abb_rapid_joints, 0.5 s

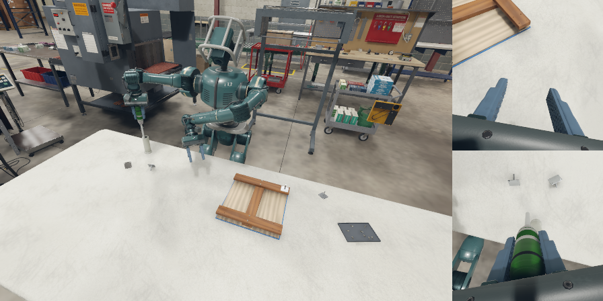R joints 100 71 -83 110 99 -105 11, 400 -339 1058, 0 0 -100, 50 -87 0, 31. L joints 93 -1 -111 97 62 -103 141, 452 24 915, 52 46 -72, 66 -75 0, 56. Torso joints 390. Base. Camera 1263 450 1595, -78 -26 -56, -34 94 4
T_ROB_R: MoveAbsJ [99.8,70.6,-82.5,110.4,99.2,-104.7,11.2], vmax, fine, tool0;
T_ROB_R: g_MoveTo 30.9;
T_ROB_L: MoveAbsJ [93.2,-0.8,-111.2,97.2,62.3,-103.0,141.0], vmax, fine, tool0;
T_ROB_L: g_MoveTo 55.5;
Set_torso [389.5];
Set_base [0.0,0.0,0.0];

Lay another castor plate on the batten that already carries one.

T_ROB_R: MoveAbsJ [99.9,70.6,-82.5,110.4,99.2,-104.8,11.3], vmax, fine, tool0;
T_ROB_R: g_MoveTo 0.0;
T_ROB_L: MoveAbsJ [93.2,-0.8,-111.2,97.3,62.3,-103.0,141.0], vmax, fine, tool0;
Set_base [0.0,-88.7,0.1];
